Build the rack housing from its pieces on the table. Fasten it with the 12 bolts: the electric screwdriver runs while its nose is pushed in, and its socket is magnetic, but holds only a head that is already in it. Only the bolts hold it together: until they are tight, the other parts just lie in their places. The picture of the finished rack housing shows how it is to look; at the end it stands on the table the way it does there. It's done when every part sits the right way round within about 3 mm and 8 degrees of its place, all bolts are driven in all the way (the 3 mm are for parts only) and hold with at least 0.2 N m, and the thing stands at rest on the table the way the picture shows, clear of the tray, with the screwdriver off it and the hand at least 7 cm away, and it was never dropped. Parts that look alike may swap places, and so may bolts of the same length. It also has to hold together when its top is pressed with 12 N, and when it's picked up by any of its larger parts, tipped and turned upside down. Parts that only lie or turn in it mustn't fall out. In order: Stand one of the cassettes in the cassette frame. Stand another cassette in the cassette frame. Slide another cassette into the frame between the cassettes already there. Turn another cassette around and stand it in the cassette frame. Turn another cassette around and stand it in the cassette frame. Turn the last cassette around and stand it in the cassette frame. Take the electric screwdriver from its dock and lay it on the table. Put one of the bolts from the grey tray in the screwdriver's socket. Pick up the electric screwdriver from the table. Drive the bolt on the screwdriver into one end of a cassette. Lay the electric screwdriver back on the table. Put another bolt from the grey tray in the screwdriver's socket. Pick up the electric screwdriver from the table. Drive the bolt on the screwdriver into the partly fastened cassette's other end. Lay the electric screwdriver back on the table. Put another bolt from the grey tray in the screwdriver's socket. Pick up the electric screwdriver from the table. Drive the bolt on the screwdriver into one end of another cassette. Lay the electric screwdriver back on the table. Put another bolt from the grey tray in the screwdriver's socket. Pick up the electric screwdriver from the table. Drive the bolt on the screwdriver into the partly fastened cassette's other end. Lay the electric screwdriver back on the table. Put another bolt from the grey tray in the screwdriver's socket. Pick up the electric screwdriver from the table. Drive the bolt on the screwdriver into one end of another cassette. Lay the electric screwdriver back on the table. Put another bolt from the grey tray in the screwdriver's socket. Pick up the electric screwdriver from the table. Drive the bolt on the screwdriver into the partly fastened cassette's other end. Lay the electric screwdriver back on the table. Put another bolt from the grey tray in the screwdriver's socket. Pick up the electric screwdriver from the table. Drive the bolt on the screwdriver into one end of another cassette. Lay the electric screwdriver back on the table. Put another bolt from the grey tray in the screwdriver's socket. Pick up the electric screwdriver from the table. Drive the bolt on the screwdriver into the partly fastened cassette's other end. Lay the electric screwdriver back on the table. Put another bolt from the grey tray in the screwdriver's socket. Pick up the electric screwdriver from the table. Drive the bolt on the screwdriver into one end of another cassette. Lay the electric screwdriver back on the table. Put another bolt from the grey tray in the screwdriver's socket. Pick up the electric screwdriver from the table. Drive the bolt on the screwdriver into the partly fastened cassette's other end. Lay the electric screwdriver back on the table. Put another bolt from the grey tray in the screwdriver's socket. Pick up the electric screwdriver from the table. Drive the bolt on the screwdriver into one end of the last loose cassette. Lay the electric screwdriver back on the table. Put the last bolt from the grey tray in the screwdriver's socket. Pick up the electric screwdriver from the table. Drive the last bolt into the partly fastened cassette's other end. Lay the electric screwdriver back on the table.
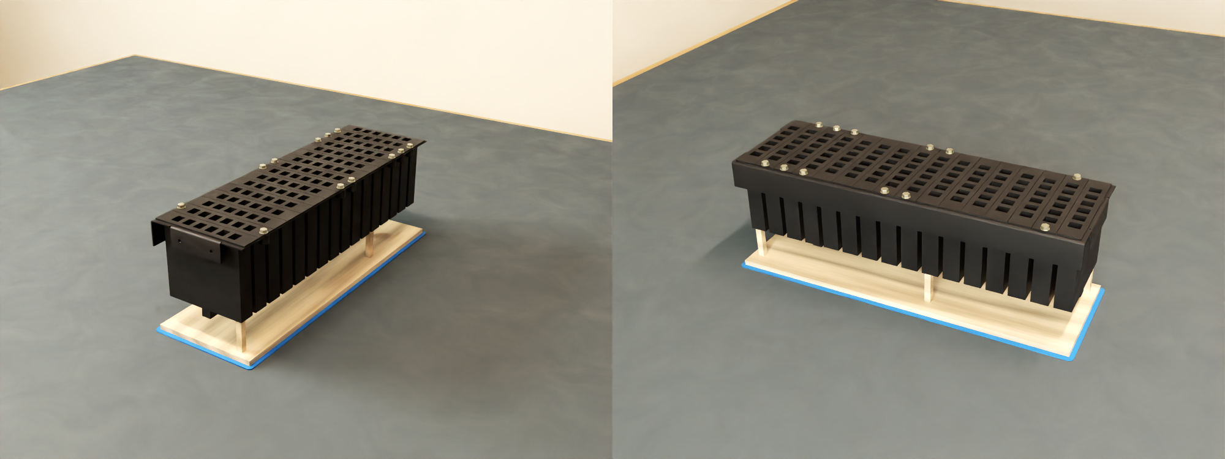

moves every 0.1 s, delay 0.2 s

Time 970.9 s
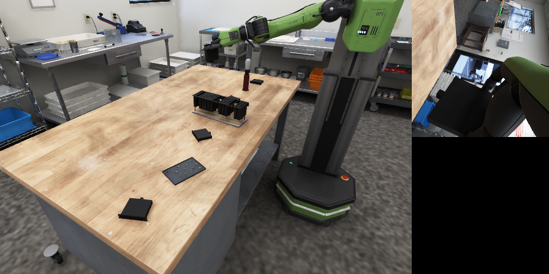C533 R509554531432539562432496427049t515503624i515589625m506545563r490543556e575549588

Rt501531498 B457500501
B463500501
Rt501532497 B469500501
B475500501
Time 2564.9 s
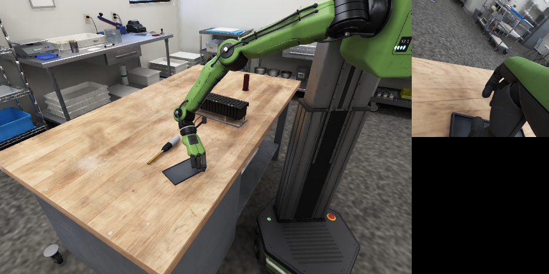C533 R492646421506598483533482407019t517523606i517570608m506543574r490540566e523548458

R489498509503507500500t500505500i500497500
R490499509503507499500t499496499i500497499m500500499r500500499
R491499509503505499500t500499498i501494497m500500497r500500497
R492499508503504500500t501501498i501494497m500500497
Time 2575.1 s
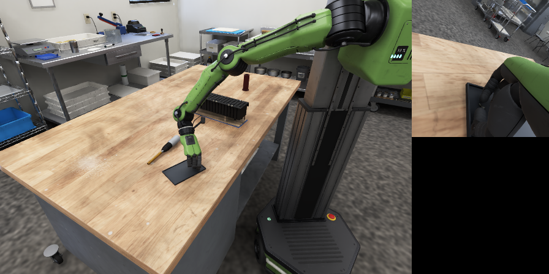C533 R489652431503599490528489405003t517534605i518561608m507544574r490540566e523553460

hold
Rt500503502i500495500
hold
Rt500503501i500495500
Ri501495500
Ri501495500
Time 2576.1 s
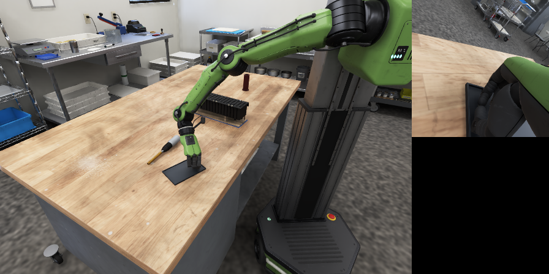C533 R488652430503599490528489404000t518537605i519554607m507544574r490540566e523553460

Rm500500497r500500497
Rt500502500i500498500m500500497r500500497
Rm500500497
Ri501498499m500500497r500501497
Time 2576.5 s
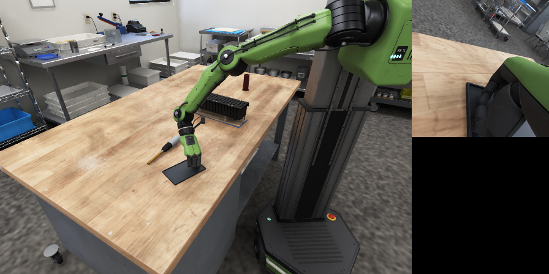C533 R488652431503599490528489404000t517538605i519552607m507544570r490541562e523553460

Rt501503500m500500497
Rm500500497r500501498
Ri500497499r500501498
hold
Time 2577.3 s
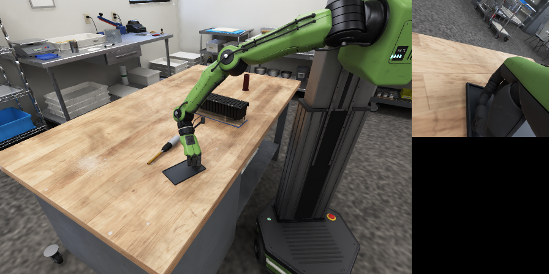C533 R488652431503599489528489404000t517539605i519552607m507544565r490542557e523553460

R500492500500494500500
R499491499500494500500
R498491499500495500500
R497492499500496500500
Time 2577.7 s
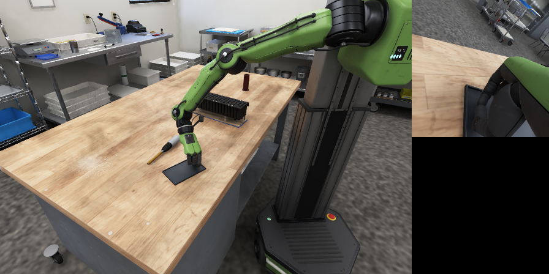C533 R488650431503599490534489406000t518539606i519552608m507544565r490542557e522551460

R494492499
R493493498
R494494498
R496496499
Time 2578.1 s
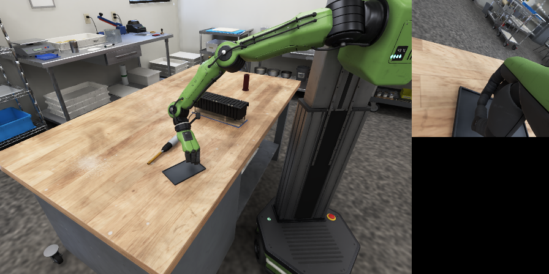C533 R486646430504599490538489408000t518539606i519552608m507544565r490542557e521549458

R497497499
R498498499
hold
hold
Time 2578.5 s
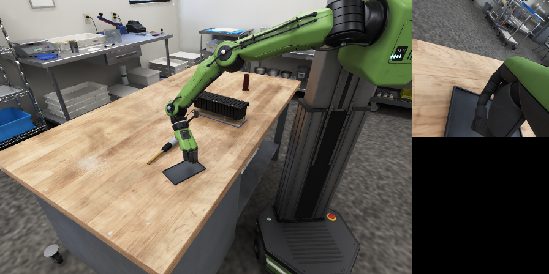C533 R485645430504599490538489408000t518539606i519552608m507544565r490542557e520549457

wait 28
R500497500
R500492500
R500484500e500485500
R501477500e500478500
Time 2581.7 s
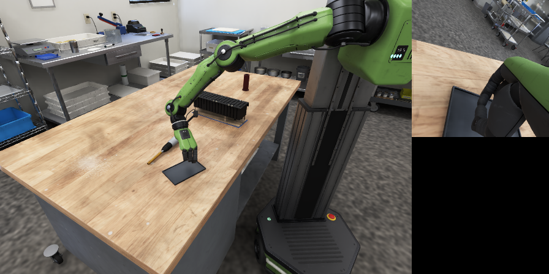C533 R484644430504599490538489408000t518539606i519552608m507544565r490542557e520548457

R501472500e500473500
R501469500e500469500
R501468500e501466501
R502468500e502465502
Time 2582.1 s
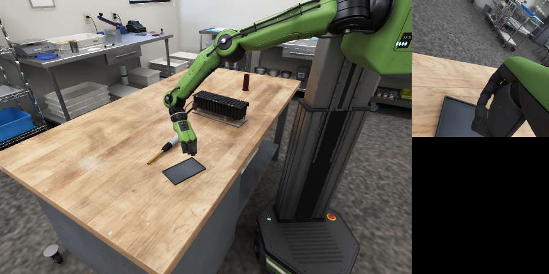C533 R484634430505599490538489408000t518539606i519552608m507544565r490542557e520540457

R503470500e503465503
R503473500e504467504
R503480500e504472505
R503487500e504480505
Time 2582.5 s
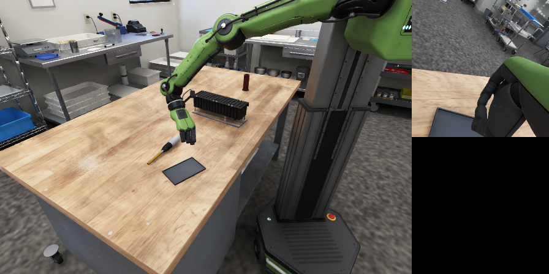C533 R484621430507599490539488409000t518539606i519552608m507544565r490542557e519529456

hold
Rt500502498
hold
hold
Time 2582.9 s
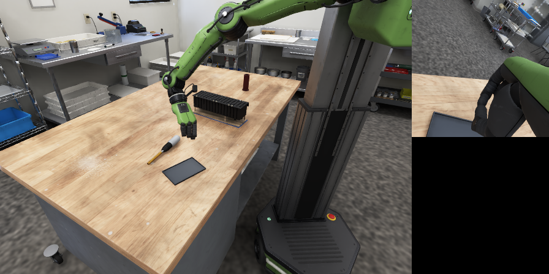C533 R485617430504599490538489408000t518539606i519552608m507544565r490542557e520521457

Rt500504499i500496498
hold
R500500502500501500500 B500500493
R499500509500502500500 B500500481
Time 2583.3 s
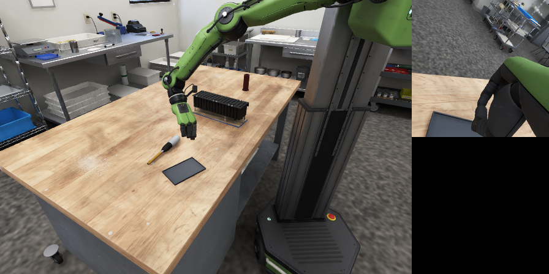C533 R484617430504599490538489408000t517538606i519551608m507544565r490542557e520521457

R498500520500504500500i501496497 B500500466
R498501529500505500500 B500500453
R500500533499506500500 B500500442
R502500530499505500500 B500500434
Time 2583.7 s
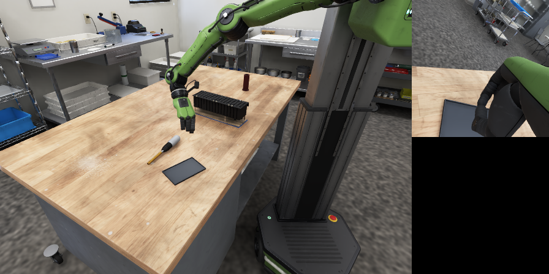C533 R483617446503599490527489404000t517539606i519552608m507544565r490542557e522522464

R503500524500504500500 B500500429
R504499517500503500500 B500500426
R503499510500502500500 B500500426
B500500431
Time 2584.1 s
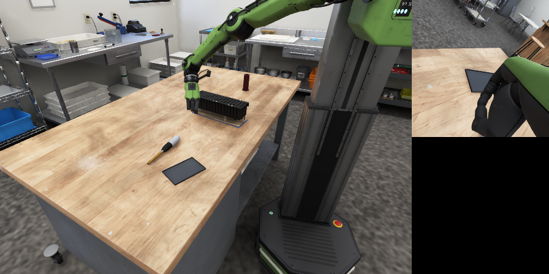C533 R489617488500599489501489401000t517539606i519552608m507544565r490542557e531527488

R499500497 B500500437
R495500490501498500500 B500500447
R492500483501497500500 B500500458
R489500478500496500500 B500500472
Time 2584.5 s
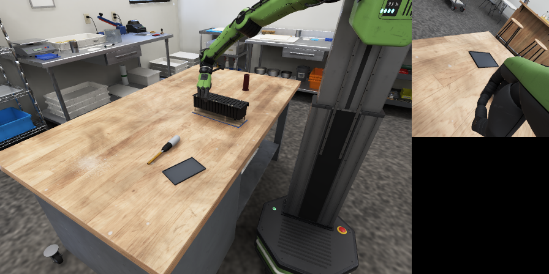C533 R501617518498599489480489403000t517539606i519552608m507544565r490542557e543527510

R487499474500495500500 B500500486
R485499471500494500500 B503500497
R488499474501495500500 B511500501
R492499481500496500500 B522500501
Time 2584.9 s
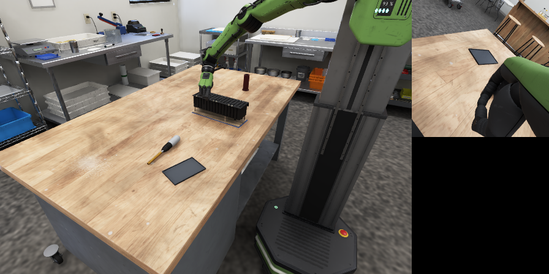C533 R501617518498599489479489403000t517539606i519552608m507544565r490542557e546524517

R495499489500498500500 B532500500
B540500499
B548500499
B555500499
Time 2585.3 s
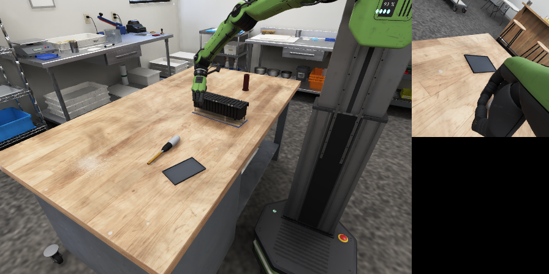C533 R492617502498599489484489402000t517539606i519552608m507544565r490542557e538521509

B561500498
R500500499 B565500498
B568500498
B569500498
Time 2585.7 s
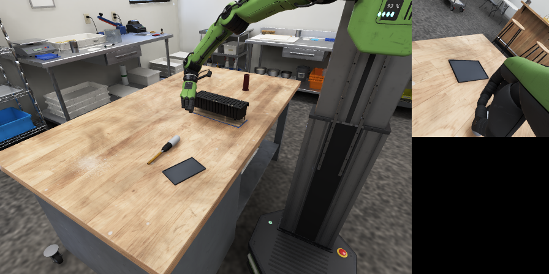C533 R481617481498599489483489402000t517539606i519552608m507544565r490542557e527521489

B568500498
B565500499
B562500499
B557500499
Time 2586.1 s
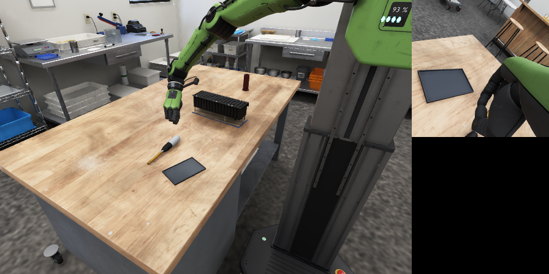C533 R466617456498599489483489402000t517539606i519552608m507544565r490542557e513521464

B550500498
B542500499
B534500499
R501500501 B524500500
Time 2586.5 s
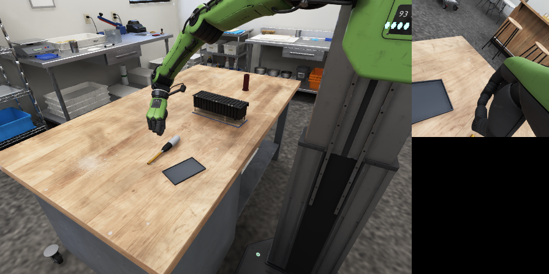C533 R454617436498599490483489402000t517539606i519552608m507544565r490542557e500521443

B514500500
R500500500
hold
R501499501
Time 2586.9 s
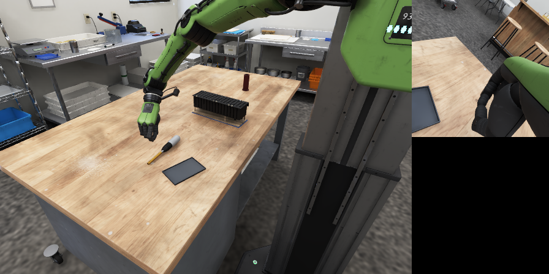C533 R450617428498599490483489402000t517539606i519552608m507544565r490542557e495521433

hold
hold
hold
hold
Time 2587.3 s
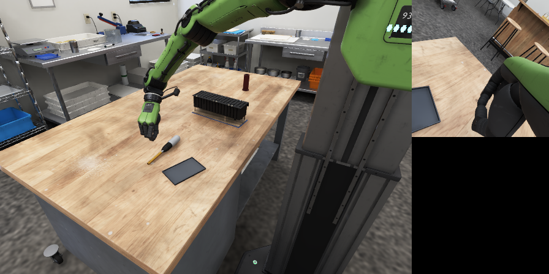C533 R450617429498599489483489402000t517539606i519552608m507544565r490542557e495521433

hold
hold
hold
hold
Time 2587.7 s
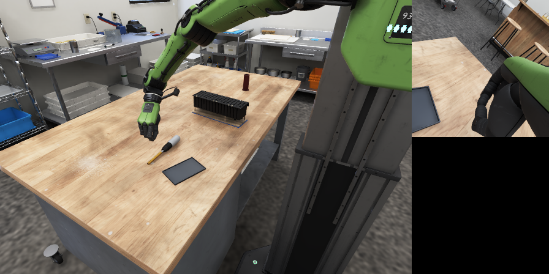C533 R450617428498599489483489402000t517539606i519552608m507544565r490542557e495521433

hold
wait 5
R500501500500501500500
R499504500501504499500
R498508501503509497500
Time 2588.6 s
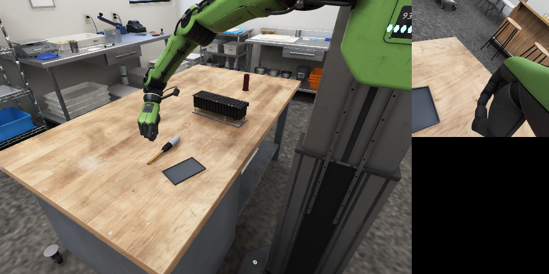C533 R450617428498599489483489402000t517539606i519552608m507544565r490542557e495521433

R496511502504513496500
R495513502504515496500
R495514501504517496500
R495515501504517497500
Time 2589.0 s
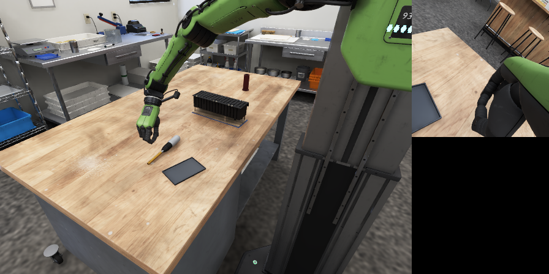C533 R449621429501600493468494406000t517539606i519552608m507544565r490542557e495522433

R495514501503517497500
R495513501503517497500
R495513502503517497500
R496512503503517497500
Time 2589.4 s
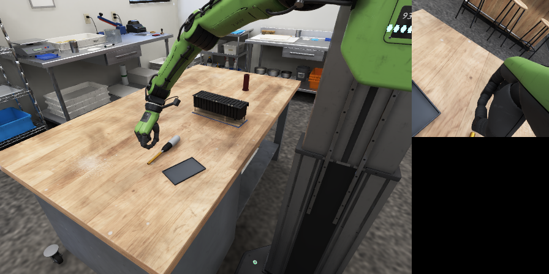C533 R447627430506600497445501417000t517539606i519552608m507544565r490542557e497524433

R496511502502517498500
R495511502502517498500
R496511502502518498500
R496510503502518499500
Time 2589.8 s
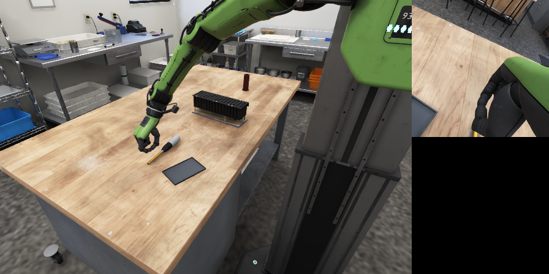C533 R445632431509600499425506434000t517539606i519552608m507544565r490542557e498526433

R496510503502517499500
R497509502501517499500
R497509502501518500500
R497509503501518500500
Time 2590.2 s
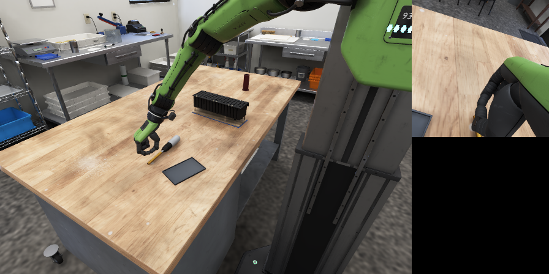C533 R443636432512599499411510456000t517539606i519552608m507544565r490542557e500528433

R498508503501517500500
R498508502501517501500
R497507502500518501500
R497506503500518501500
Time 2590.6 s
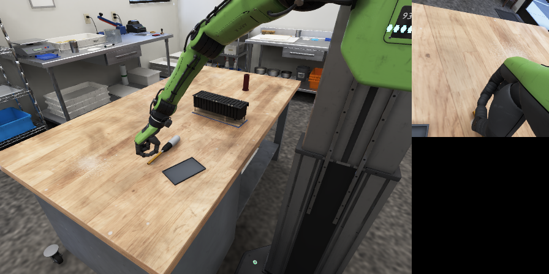C533 R442640433511599497402510481000t517539606i519552608m507544565r490542557e501530432

R498506503500517502500
R499506503500517502500
R500505504501518502500
R500504503501518502500
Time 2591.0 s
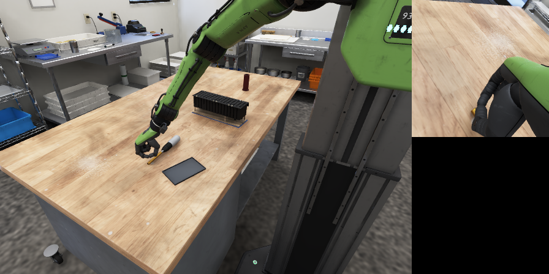C533 R441643434508599494401509507000t517539606i519552608m507544565r490542557e502533432

R500504503500517503500
R500504504500517503500
R501503504500517504500
R501502503500516504500
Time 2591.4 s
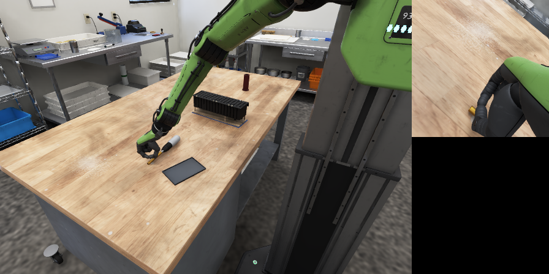C533 R441645436502600493406505533000t517539606i519552608m507544565r490542557e504535431

R501502502500514504500
R501502501500512503500
R501501501500509502500
R501500502500506502500
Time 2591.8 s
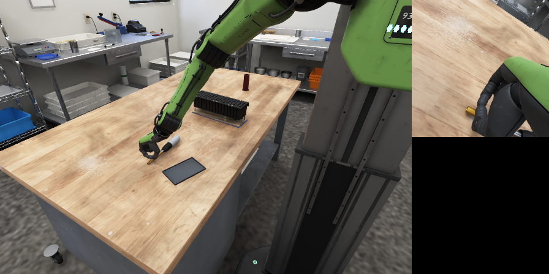C533 R441646437495600493416500554000t517539606i519552608m507544565r490542557e505537431

hold
hold
hold
hold
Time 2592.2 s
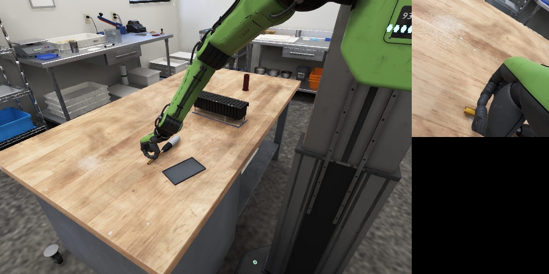C533 R441646438493600493420498560000t517539606i519552608m507544565r490542557e506538430

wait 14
R500500499
R500500497499500500500
R498500495498501501500
R496501494498502501500
R494502493497502502500
R494503493
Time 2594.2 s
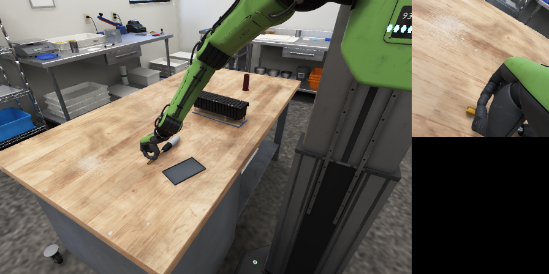C533 R441646437492599492420499561000t517539606i519552608m507544565r490542557e506538430

R495504492498501501500
R496506492
R496508494
R497508496
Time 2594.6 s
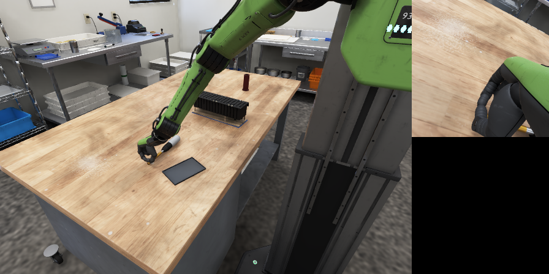C533 R438647433490599488422499562000t517539606i519552608m507544565r490542557e505540428

R498507498
R500505501
R501503502
R501501502
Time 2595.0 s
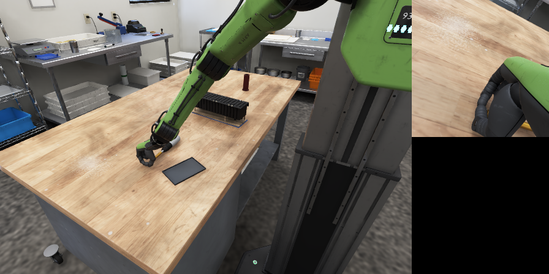C533 R437651432490599488422499562000t517539606i519552608m507544565r490542557e505545424

hold
R501500502
R502500502
R502500502500501500500i501497498
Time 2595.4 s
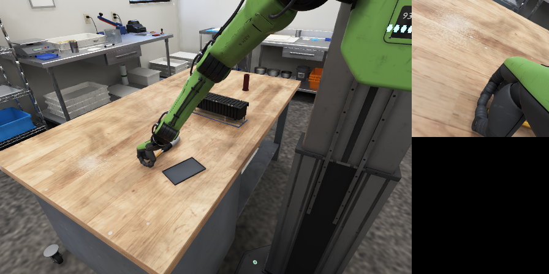C533 R437652432490599488422500563000t517539606i519552608m507544565r490542557e506546423

hold
R501500501501499500500
R500500501502498499500t501503498
R499500501
